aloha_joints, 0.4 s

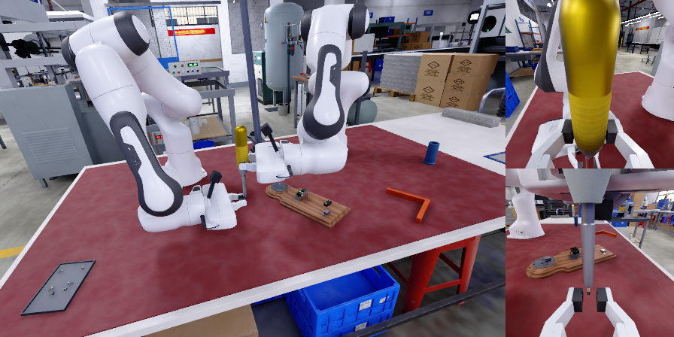R joints -37 39 29 138 74 75 11, 458 -199 96, 0 100 0, 100 0 0, 15. L joints 42 32 -3 114 111 78 32, 457 -180 218, -26 -97 1, -97 26 0, 33. Camera 1099 -321 519, -87 22 -44, 28 96 -6
[0.725, 0.552, -0.052, 1.989, 1.945, 1.367, 0.564, 0.42, -0.649, 0.673, 0.502, 2.404, 1.284, 1.305, 0.200, 0.18]

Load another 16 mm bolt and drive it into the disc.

[0.702, 0.412, -0.045, 2.227, 1.996, 1.377, 0.460, 0.00, -0.645, 0.445, 0.583, 2.579, 1.393, 1.260, 0.219, 0.15]
